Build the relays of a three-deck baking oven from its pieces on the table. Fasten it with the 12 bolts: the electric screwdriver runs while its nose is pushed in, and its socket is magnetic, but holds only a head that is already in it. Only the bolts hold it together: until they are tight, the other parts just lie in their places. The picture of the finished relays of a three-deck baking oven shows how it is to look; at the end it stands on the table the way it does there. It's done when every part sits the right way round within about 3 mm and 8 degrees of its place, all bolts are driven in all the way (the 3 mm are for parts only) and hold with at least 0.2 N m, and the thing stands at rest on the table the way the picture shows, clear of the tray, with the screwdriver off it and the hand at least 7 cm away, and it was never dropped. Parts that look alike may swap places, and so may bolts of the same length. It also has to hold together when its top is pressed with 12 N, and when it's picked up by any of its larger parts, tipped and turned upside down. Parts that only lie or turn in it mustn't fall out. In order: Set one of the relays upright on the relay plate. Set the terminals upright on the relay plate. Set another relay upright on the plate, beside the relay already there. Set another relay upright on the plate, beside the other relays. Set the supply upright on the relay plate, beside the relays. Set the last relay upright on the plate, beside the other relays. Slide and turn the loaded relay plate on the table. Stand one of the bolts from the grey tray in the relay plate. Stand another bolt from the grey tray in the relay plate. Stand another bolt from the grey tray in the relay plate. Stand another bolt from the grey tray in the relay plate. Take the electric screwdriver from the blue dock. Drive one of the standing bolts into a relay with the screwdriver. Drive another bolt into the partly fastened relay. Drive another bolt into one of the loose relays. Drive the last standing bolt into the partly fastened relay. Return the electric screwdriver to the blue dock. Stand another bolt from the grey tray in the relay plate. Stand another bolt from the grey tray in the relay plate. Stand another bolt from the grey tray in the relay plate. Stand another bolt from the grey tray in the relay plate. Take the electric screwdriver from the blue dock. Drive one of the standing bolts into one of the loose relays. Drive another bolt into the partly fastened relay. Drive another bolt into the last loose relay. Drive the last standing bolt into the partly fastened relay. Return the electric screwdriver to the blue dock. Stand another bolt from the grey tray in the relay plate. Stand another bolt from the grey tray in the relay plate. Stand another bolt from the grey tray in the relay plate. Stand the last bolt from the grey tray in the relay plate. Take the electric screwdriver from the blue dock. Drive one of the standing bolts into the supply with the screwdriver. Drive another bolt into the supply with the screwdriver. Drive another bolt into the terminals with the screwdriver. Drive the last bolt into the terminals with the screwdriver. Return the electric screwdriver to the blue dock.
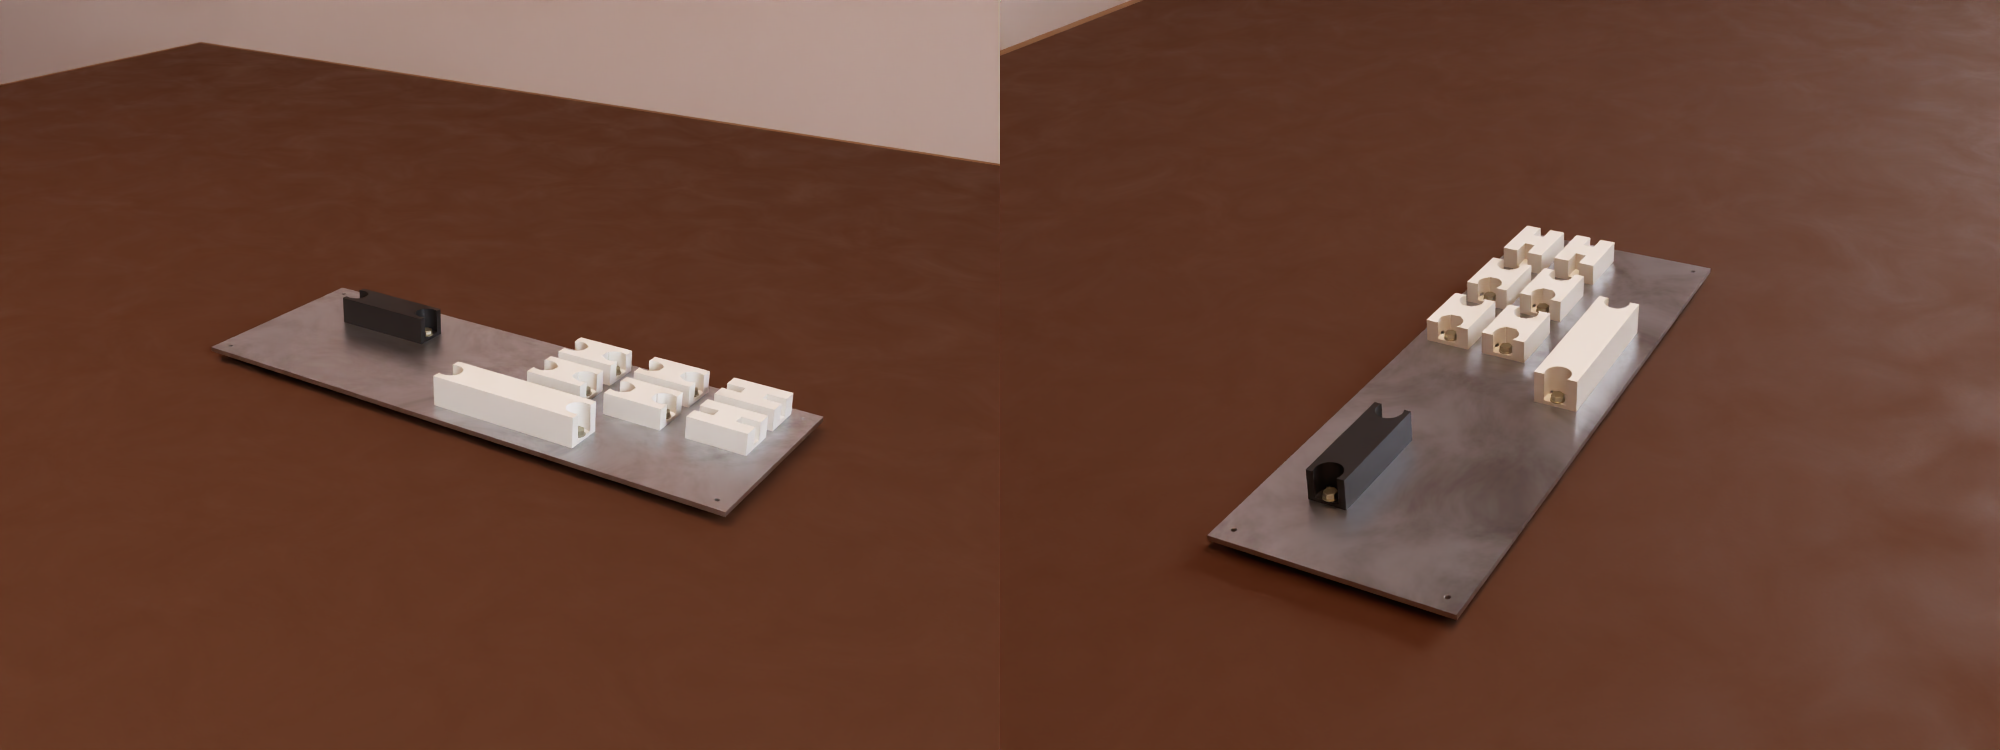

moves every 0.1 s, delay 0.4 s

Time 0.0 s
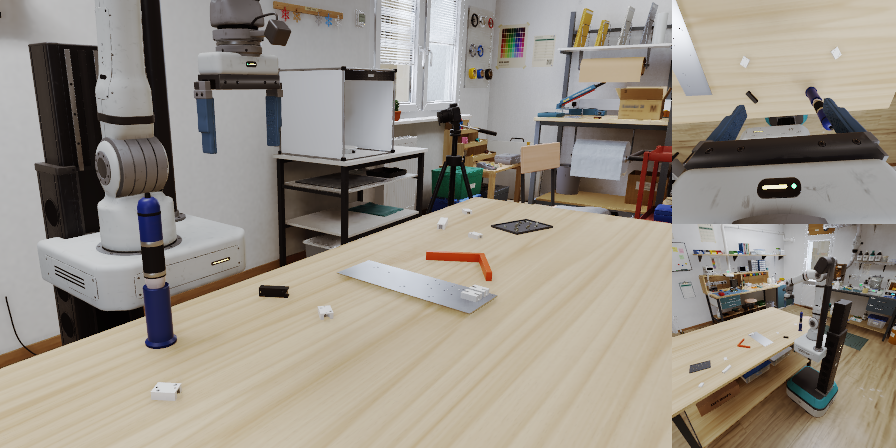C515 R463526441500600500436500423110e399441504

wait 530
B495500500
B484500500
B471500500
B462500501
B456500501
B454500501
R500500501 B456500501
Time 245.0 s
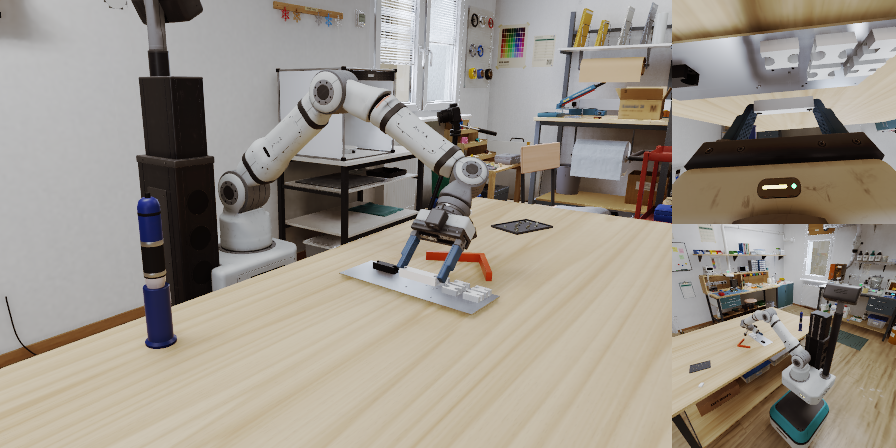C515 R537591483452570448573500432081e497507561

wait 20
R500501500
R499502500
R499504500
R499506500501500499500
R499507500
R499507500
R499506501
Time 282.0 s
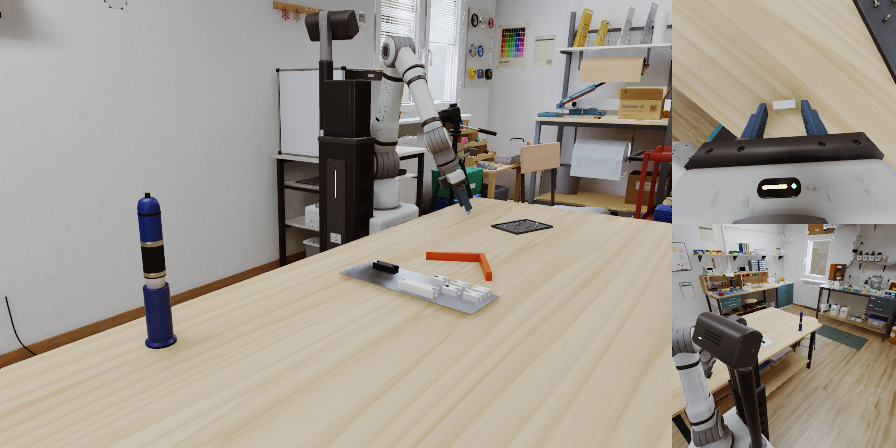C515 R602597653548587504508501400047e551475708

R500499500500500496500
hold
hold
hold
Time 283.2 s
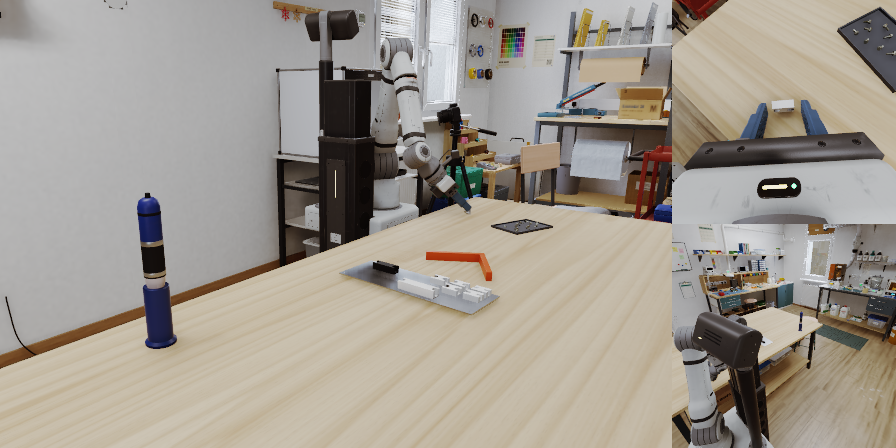C515 R602597653570571505507500400047e548477700

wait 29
R500501501
R501502501
R501503501
R501504500
R500503500
R500502500
R500501500
hold
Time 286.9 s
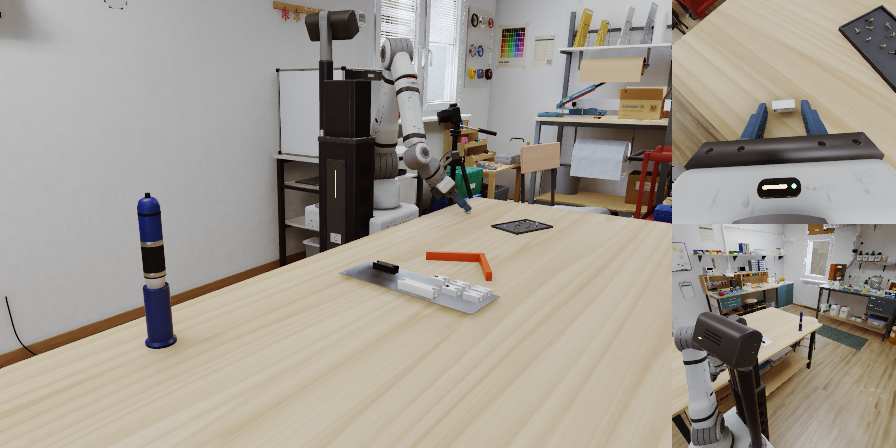C515 R602598653570571505507500400047e549478699

hold
R500499500500500500493
hold
R500500500500500500493
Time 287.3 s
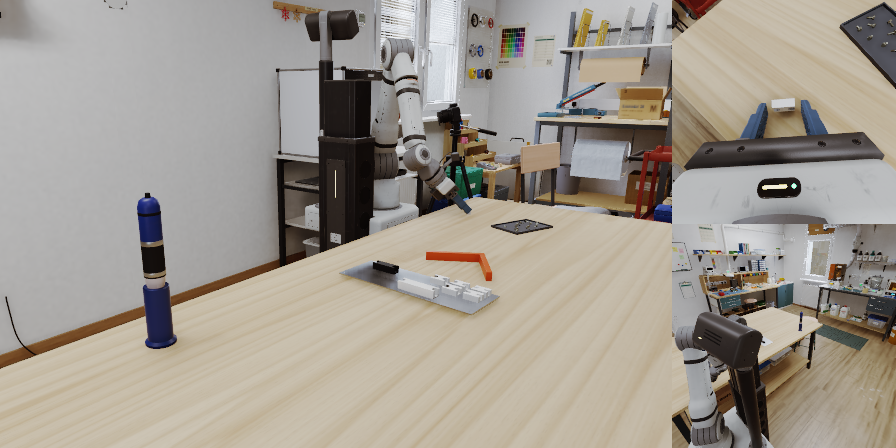C515 R602599653570571505507500400047e549478698

R500500500500500500493
R500500500500500500493
R500500500500500500493
hold
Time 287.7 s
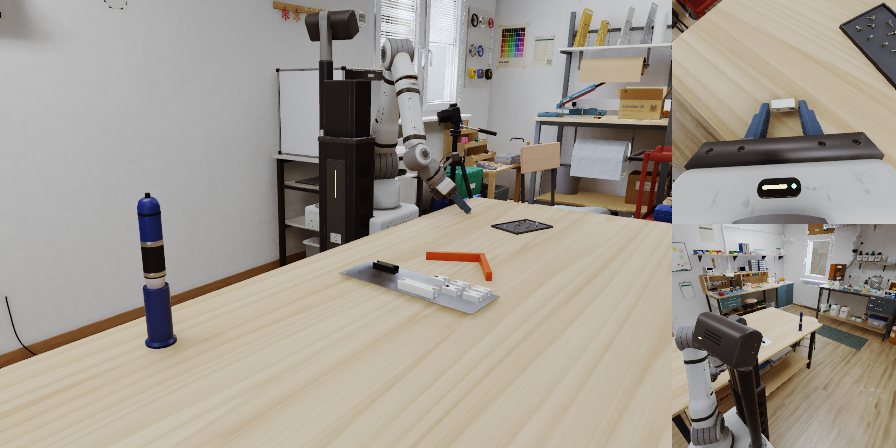C515 R602598653570571505507500400037e549478698

hold
R501500500500500500493
hold
hold
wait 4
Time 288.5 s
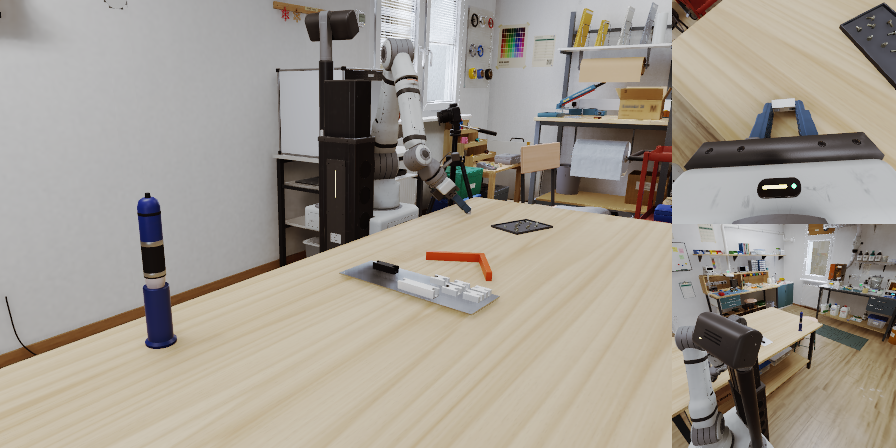C515 R602598653571571505507500400031e549478698

hold
R500499500
R500495500
R500489500
R500481500
R500476500
R499475500
R498478499
R499483499
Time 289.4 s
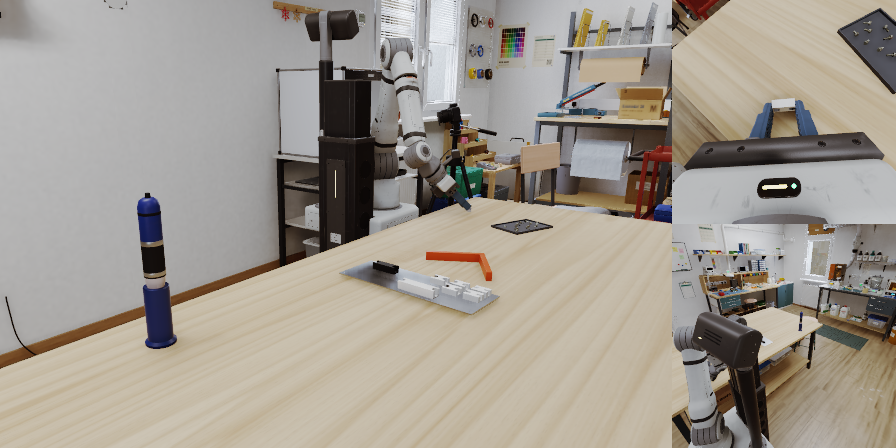C515 R602595653571571505507500400031e548477700

R500489499
R501494500
hold
hold
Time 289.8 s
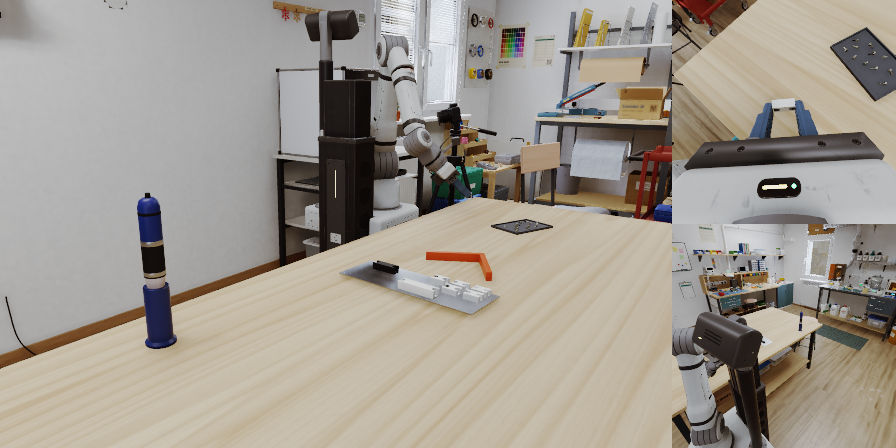C515 R602586653570571505507500400031e546475709

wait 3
B499500500
B495500500
B490500500
B485500500
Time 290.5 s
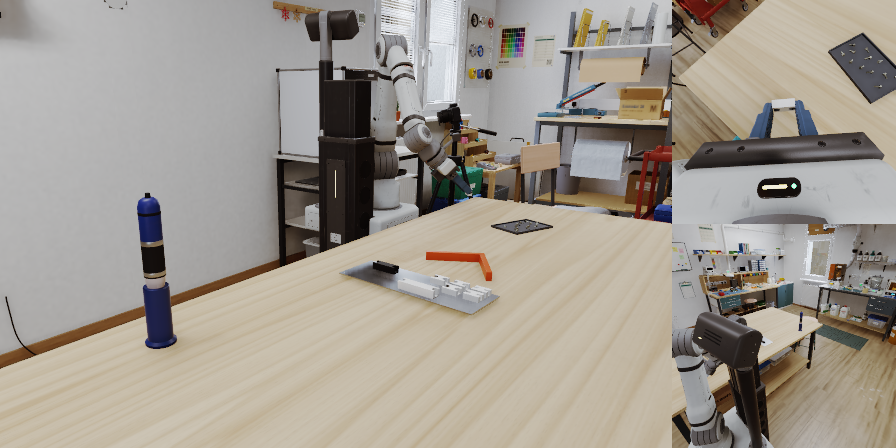C515 R602583653571571505508500400031e545474712

B481500500
B476500500
B471500500
B467500500
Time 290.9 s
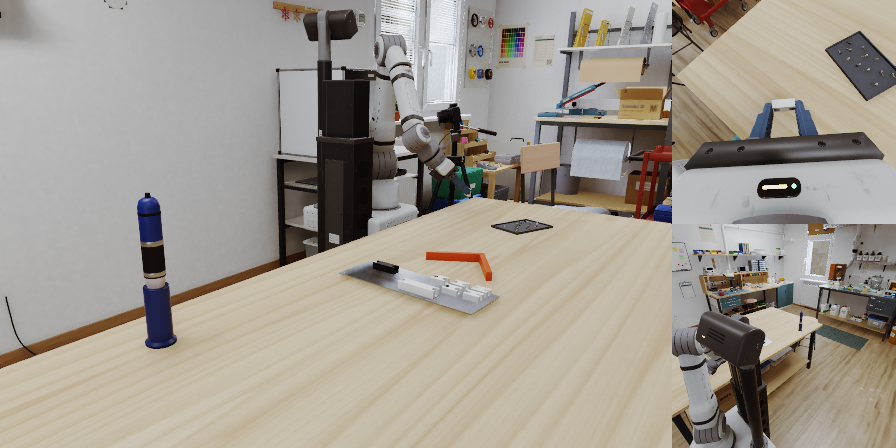C515 R600583650571571505507500400031e544474710

B463500501
B459500501
B456500501
B453500501
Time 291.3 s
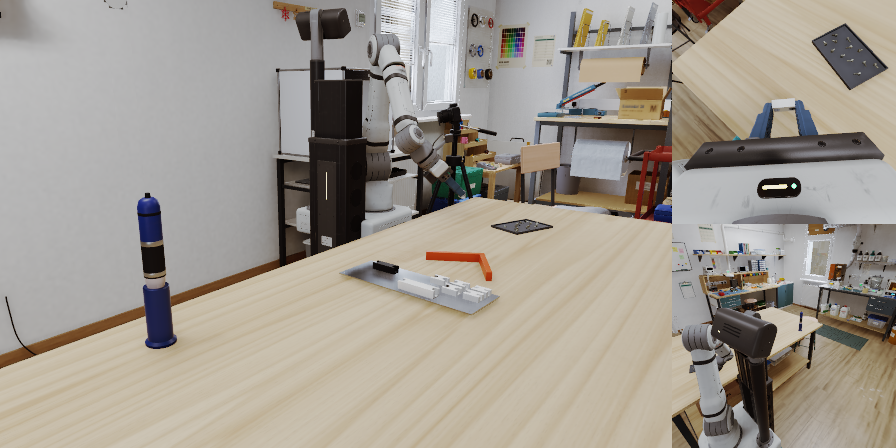C515 R593583642571571505507500400031e538474702

B450500501
R500500500 B447500501
B446500501
B444500502
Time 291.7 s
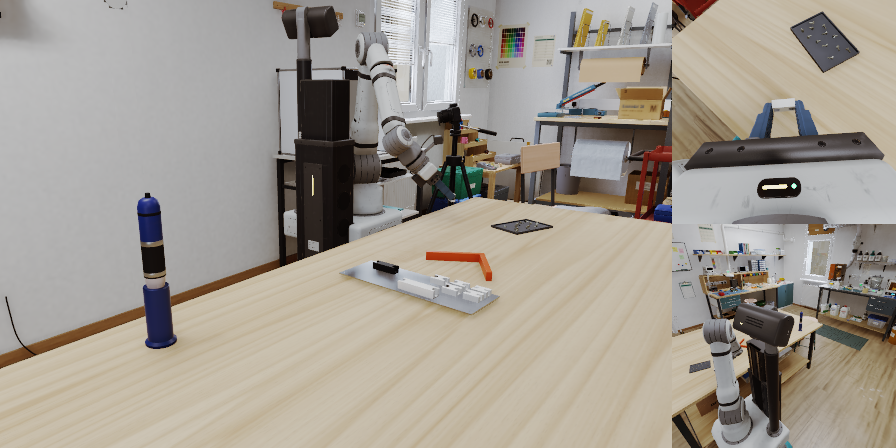C515 R582583629571571505508500400031e527474690

B443500502
R500500500 B442500502
B442499502
R501500500 B442499502
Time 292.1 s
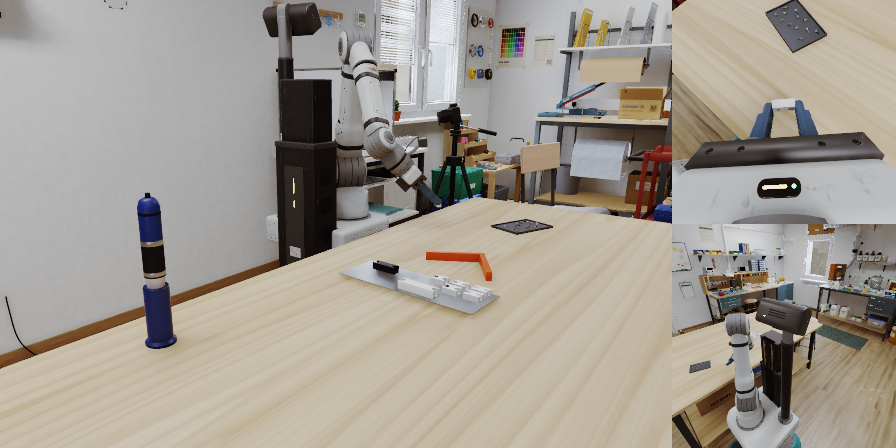C515 R568584612571571505508500400031e513474673

B443499501
B444499501
R500500499 B445499501
B447499500
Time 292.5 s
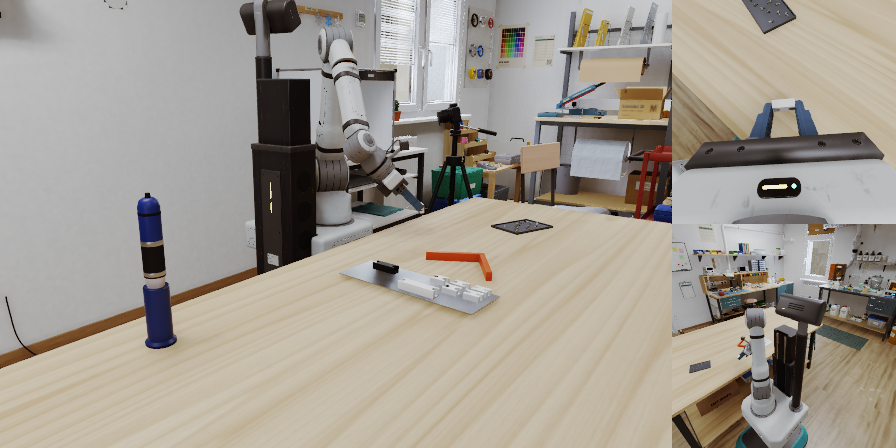C515 R553584593571571506508500400031e498474654

R500500500 B449499499
R500500500 B451499498
R499500499 B454499498
B458499498
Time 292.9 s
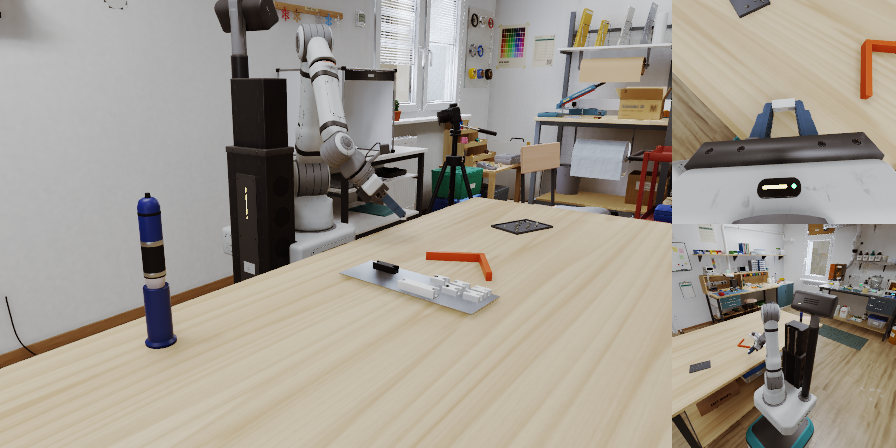C515 R538584575571571506508500400031e483474636

B462499498
B466499498
B470499498
B474499498
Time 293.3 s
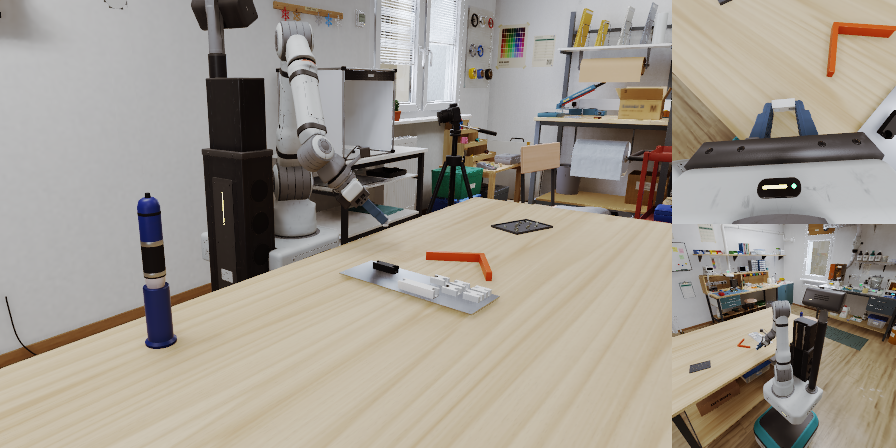C515 R525584560571571506509500400031e470474620

B478499498
B483499498
B488499498
B493499498
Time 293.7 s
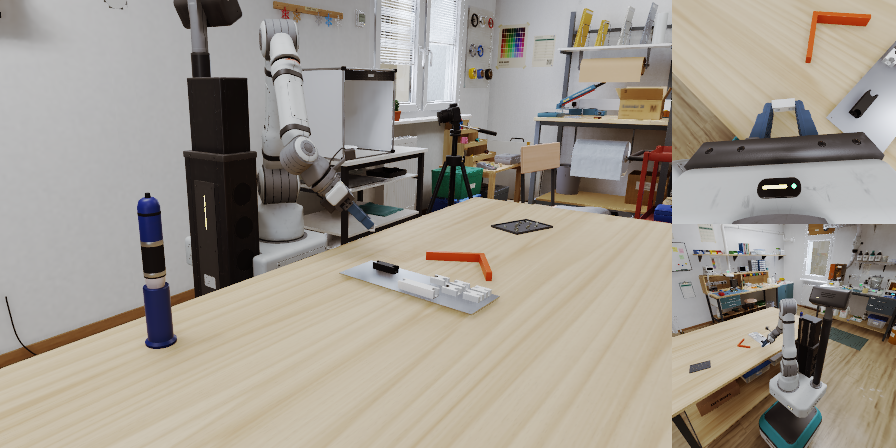C515 R517584549571571506509500400031e461474609

hold
hold
hold
hold
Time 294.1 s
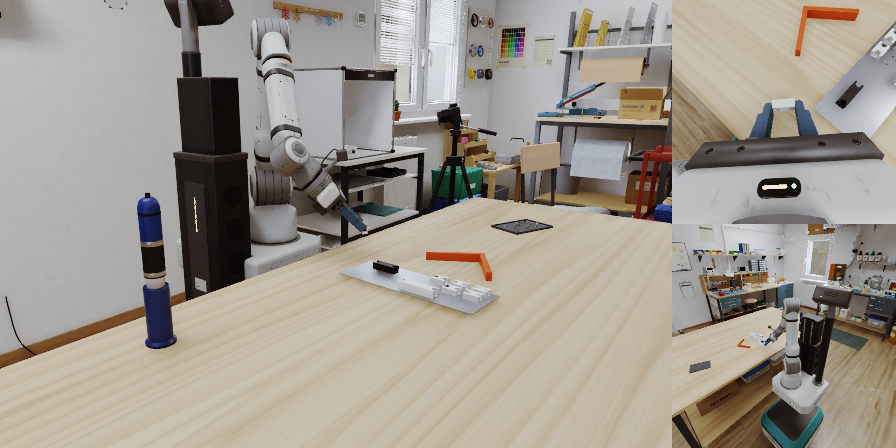C515 R513584544571571506509500400031e456474603

hold
hold
hold
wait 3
B500500500
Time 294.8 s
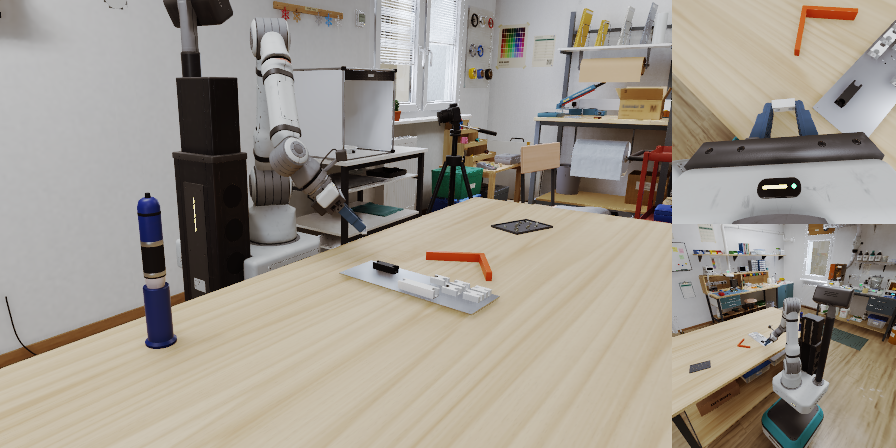C515 R513584544570571506509500400031e456474602

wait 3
R502500497503502501500
R505500494507505502500
R507501489513509503500
R509501485518513503500
R511501479522516505500
R513501476524518506500
R514501477525519507500
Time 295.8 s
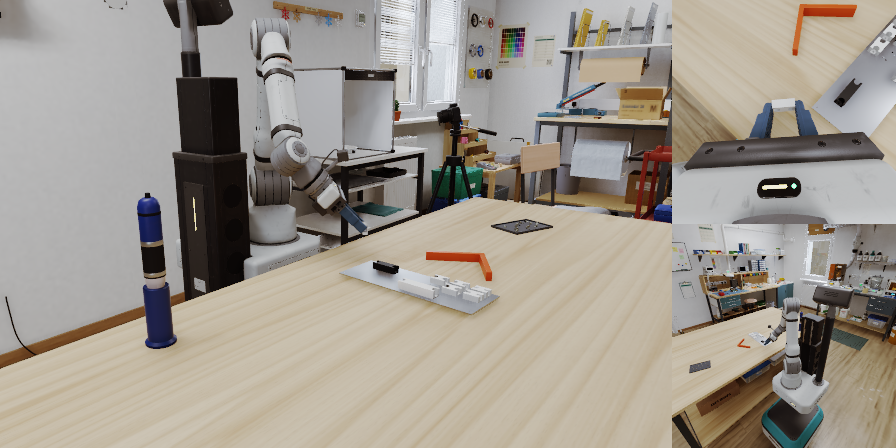C515 R513584543570571507505505400031e456475601

R514501478525520508500
R515501477525520509500
R515502476525520509500
R515502476524520509500
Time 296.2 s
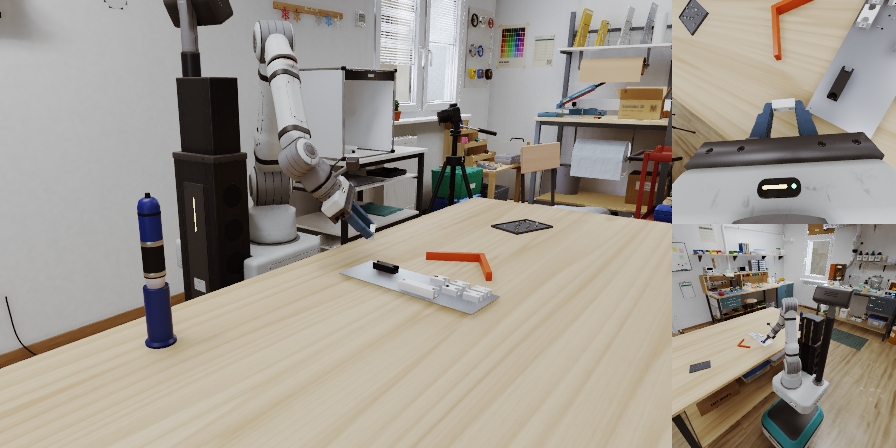C515 R518584535567573514483534407031e459477591

R514501476524520510500
R514500476524520511500
R514501475524520511500
R513502476523520512500
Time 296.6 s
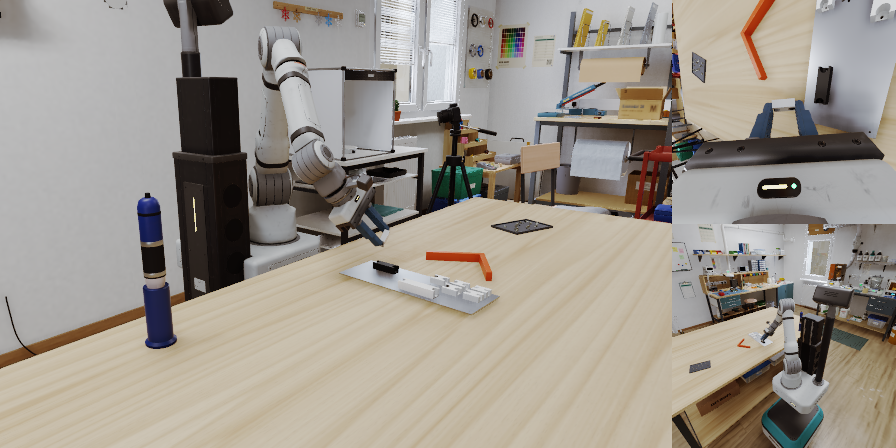C515 R524585525563574523454560434031e464482580

R513502477523520513500
R514501477522520513500
R514501477522520514500
R512501477522520515500
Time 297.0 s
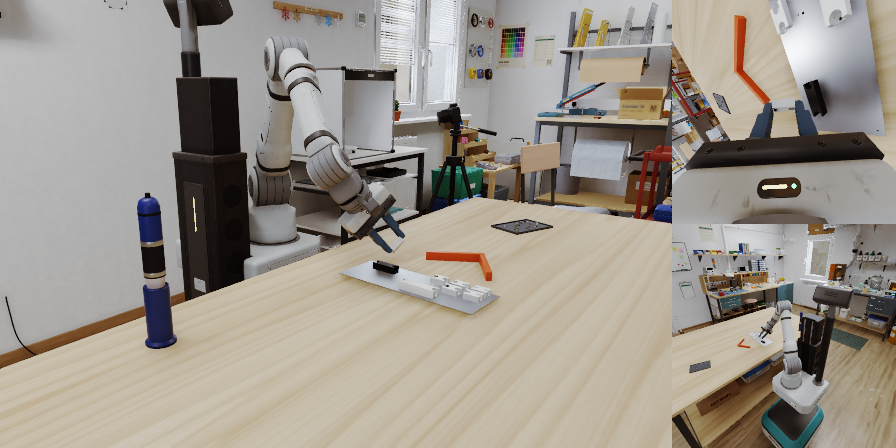C515 R530585515560574531431567474031e469489569

R512502478522520515500
R513502478521520515500
R514502479520519515500
R513504480518517515500
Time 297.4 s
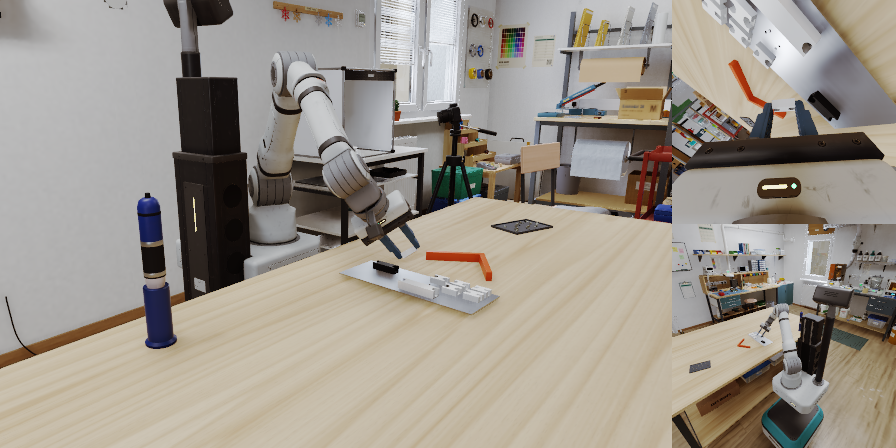C515 R535586505555574539417554516031e474498559

R511507482516515513500
R508509487511511509500
R505509493507507506500
R503507497
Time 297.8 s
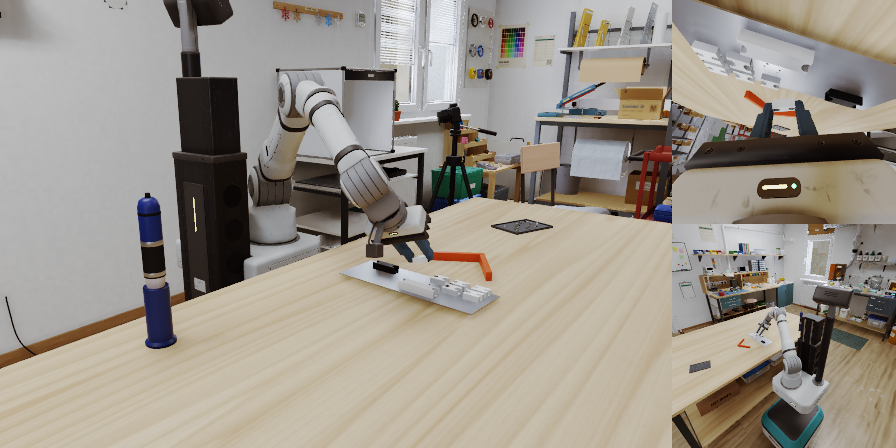C515 R541586495551572547418524552031e479510549

R502506500501501501500
R501503501
R500501501
hold
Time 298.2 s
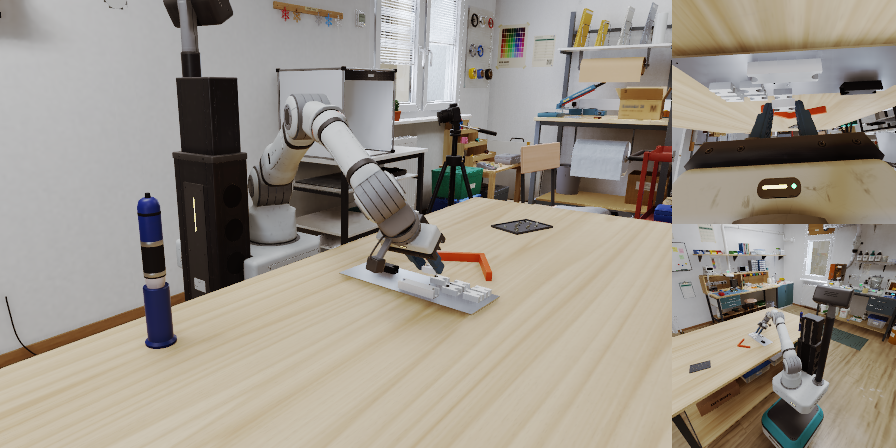C515 R544590490549571551426502567031e482521542

hold
hold
hold
hold
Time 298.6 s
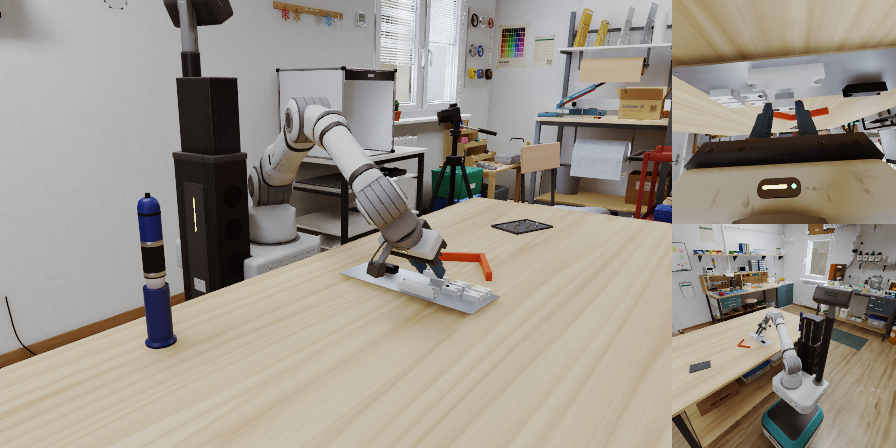C515 R544592490549571552427501568031e483522542

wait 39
R500501500
R499502499
R499504499
R499505499501501500500
R500506500
R500506500
R500506500
R500506500
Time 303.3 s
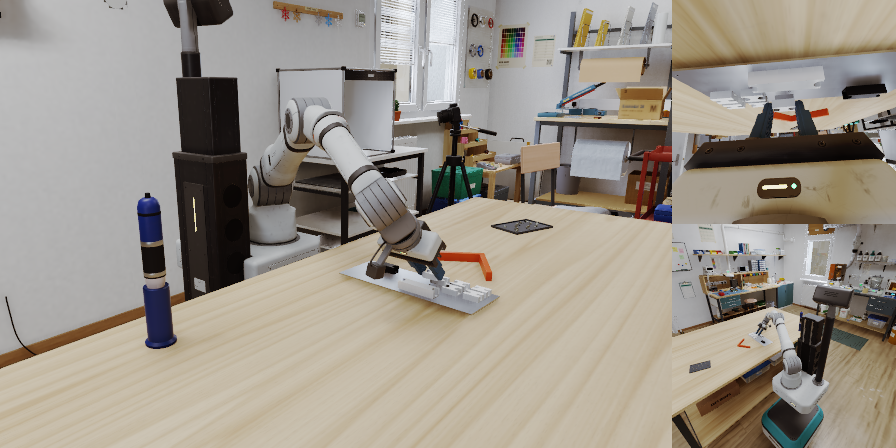C515 R544592489549571552427501568031e483522541

R500506500
R500505500
R500505500
R499504500
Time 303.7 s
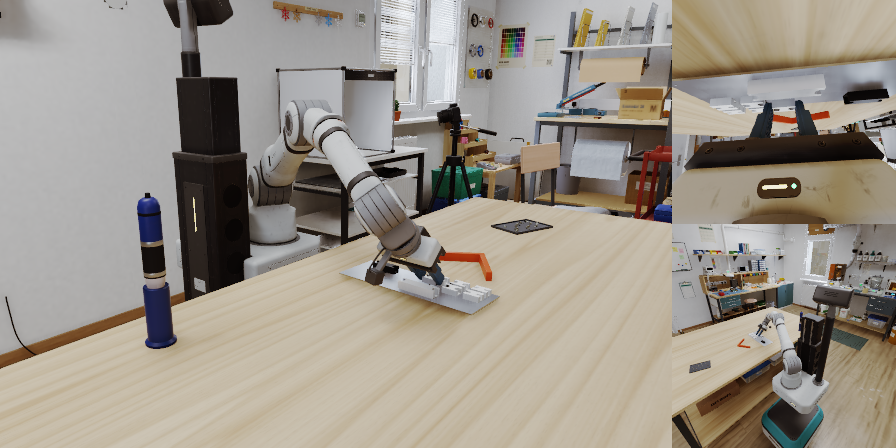C515 R544595489549570552427500569031e483523541

R500499500
hold
hold
hold
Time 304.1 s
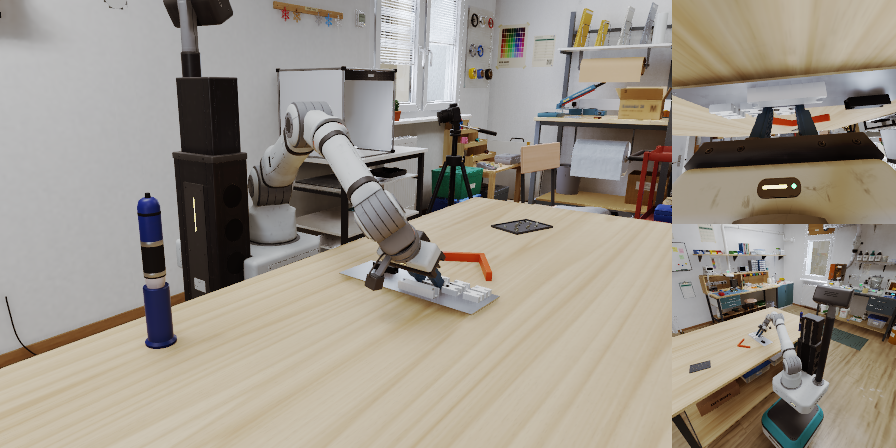C515 R544597489549570552427500569031e483524540

hold
hold
R500500500
hold
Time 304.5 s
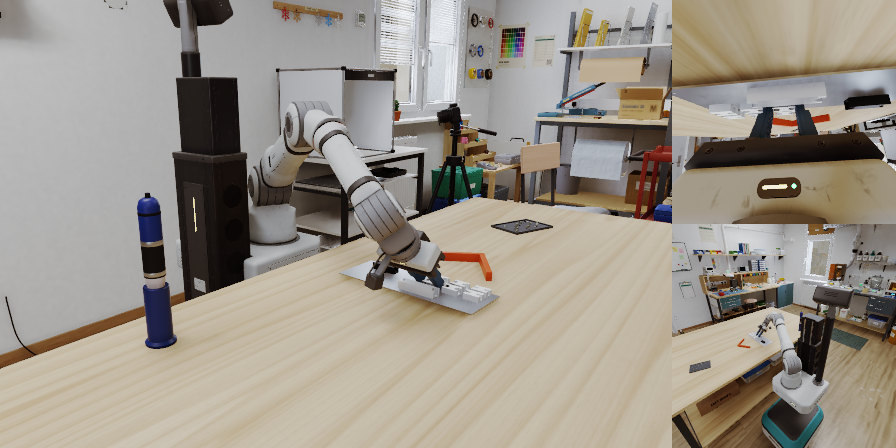C515 R544597489549570552427500569031e483524540

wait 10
R500500500500500500514
R500500500500500500503
hold
R500498499
R500496499
R499491500
R500488500
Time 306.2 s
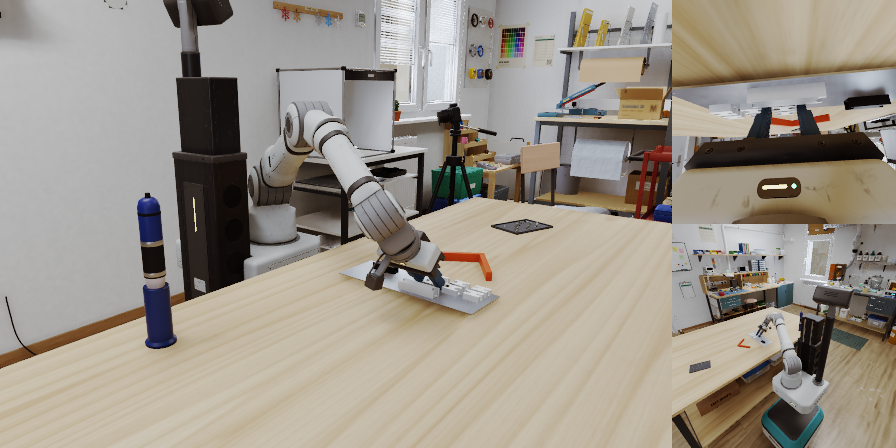C515 R544597489549570552427500569039e483524540

R500487500
R501487501
R500489501
R501493500
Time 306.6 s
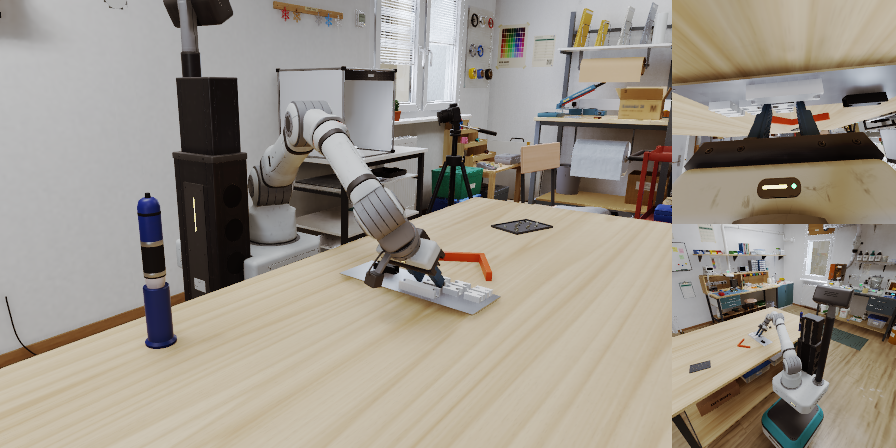C515 R544595489549570552427500569034e483523541

R500497500
hold
R500499500
hold
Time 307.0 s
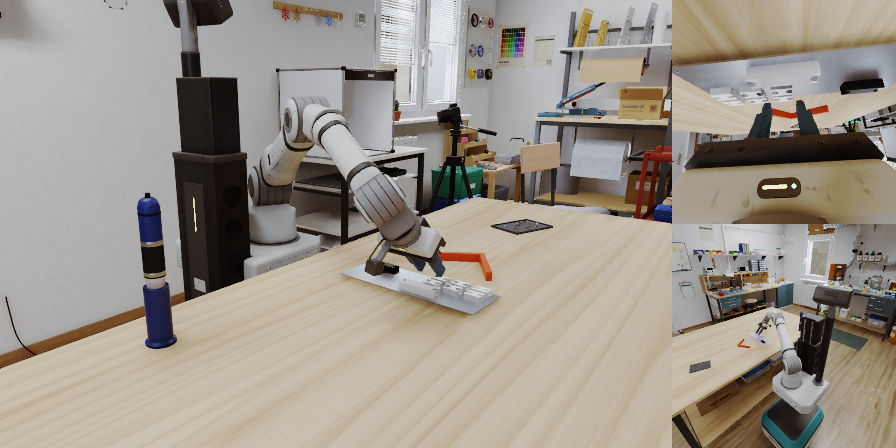C515 R544590489549570552427500569034e482521542

hold
hold
hold
hold
hold
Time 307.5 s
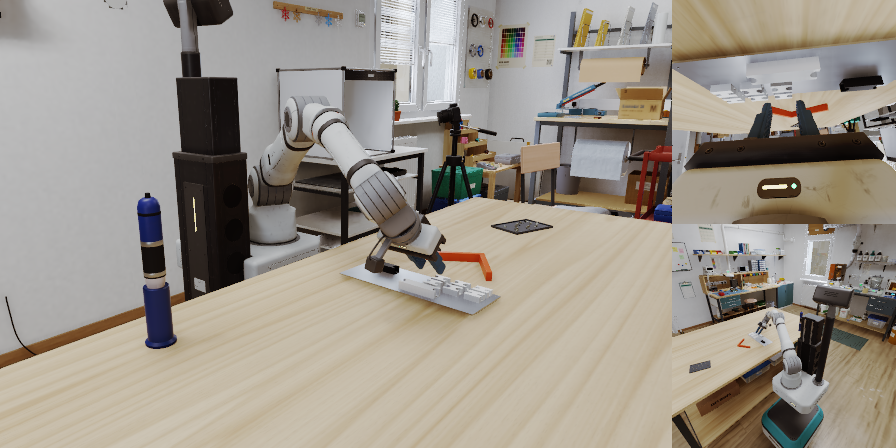C515 R544589489549570552427500569034e482521542

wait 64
R500499500499499500505
R501498500
R503496500496496500507
R504496499492491499500
R507495498487485499505
R509497496483480498500
R511497495481475498505
R511497494480472499500
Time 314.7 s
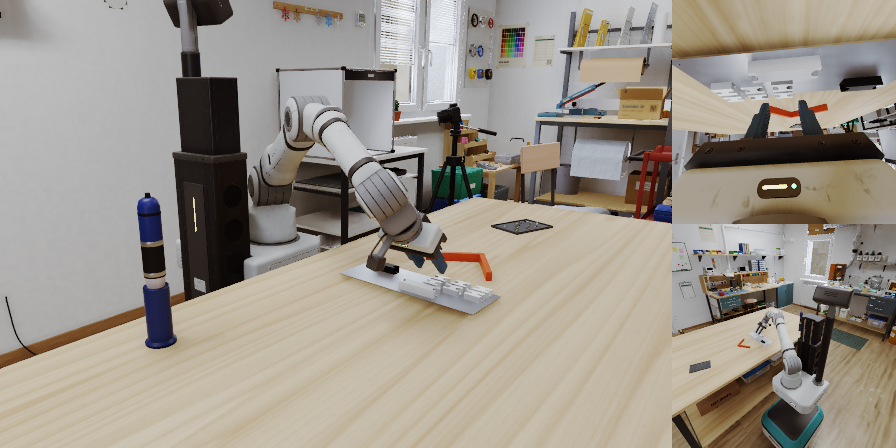C515 R544588489548571551425502567041e483521542

R512496493479471499505
R514495492479471499500
R515496490480470500505
R515499489480469501500
